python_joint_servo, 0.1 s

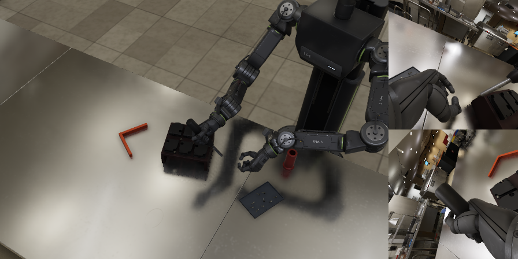R joints 43 7 -30 76 -14 -41 152, 752 -80 241, 80 59 6, 55 -71 -44, 0, tips 30 53 86, 17 30 60, 5 28 59, -7 25 56, -18 24 55. L joints 64 32 -88 90 20 -38 147, 628 15 104, 30 -82 -49, -84 -47 28, 2, tips 15 -29 90, 15 -51 92, 6 -37 62, -8 -34 55, -18 -33 50. Torso joints 697. Base. Camera 1361 515 1326, -45 -46 -76, -71 71 0
right.servo_j([0.745, 0.127, -0.525, 1.322, -0.239, -0.717, 2.653])
right.gripper.move(0.000)
right.move_thumb(0.030, 0.053, 0.086)
right.move_index(0.017, 0.030, 0.060)
right.move_middle(0.005, 0.028, 0.059)
right.move_ring(-0.007, 0.025, 0.056)
right.move_little(-0.018, 0.024, 0.055)
left.servo_j([1.123, 0.557, -1.538, 1.566, 0.342, -0.655, 2.560])
left.gripper.move(0.002)
left.move_thumb(0.015, -0.029, 0.090)
left.move_index(0.015, -0.051, 0.092)
left.move_middle(0.006, -0.037, 0.062)
left.move_ring(-0.008, -0.034, 0.055)
left.move_little(-0.018, -0.033, 0.050)
torso.move(0.697)
base.move(0.000, 0.000, 0.000)

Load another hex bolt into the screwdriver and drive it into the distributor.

right.servo_j([0.748, 0.198, -0.554, 1.317, -0.279, -0.558, 2.599])
right.move_thumb(0.029, 0.055, 0.085)
right.move_index(0.017, 0.038, 0.047)
right.move_middle(0.005, 0.037, 0.048)
right.move_ring(-0.008, 0.037, 0.043)
right.move_little(-0.019, 0.034, 0.038)
left.gripper.move(0.003)
left.move_thumb(0.014, -0.029, 0.090)
left.move_index(0.014, -0.051, 0.092)
left.move_ring(-0.008, -0.034, 0.056)
left.move_little(-0.018, -0.033, 0.049)
